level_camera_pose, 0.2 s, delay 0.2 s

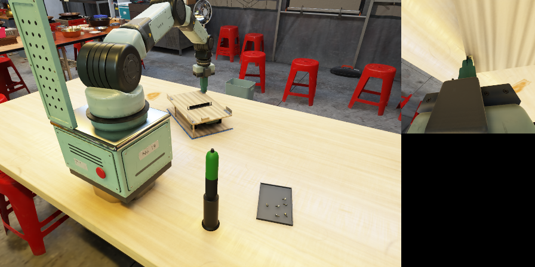R 12 494 1249, 0 100 0, -90 0 -43, 0. Camera 579, 0 51 86, 100 1 0
R503623562500600500410500457000

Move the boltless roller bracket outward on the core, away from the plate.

R503624562500600500410500457015
